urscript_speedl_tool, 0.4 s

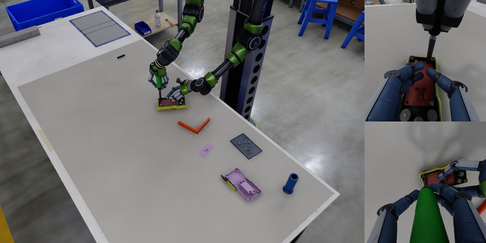R -134 1092 1317, 1 100 3, 100 -1 -10, 19, tips 0 -18 145, 12 16 146, -12 20 146. L -78 1172 1310, -82 57 -5, -7 0 100, 4, tips 0 11 145, 12 -10 146, -12 -10 146. Base. Camera 1995, 0 73 69, 100 0 0

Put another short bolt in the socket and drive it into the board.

speedl(in_tool([0.000, 0.003, 0.002, 0.00, 0.00, 0.00]), a=5) # right
rq_move(247) # right
set_thumb([0.000, 0.000, 0.000]) # right
set_index([0.000, 0.000, 0.000]) # right
set_middle([0.000, 0.000, 0.000]) # right
speedl(in_tool([0.000, 0.000, 0.000, 0.00, 0.00, 0.00]), a=5) # left
rq_move(247) # left
set_thumb([0.000, 0.000, 0.000]) # left
set_index([0.000, 0.000, 0.000]) # left
set_middle([0.000, 0.000, 0.000]) # left
set_base([0.000, 0.000, 0.000])
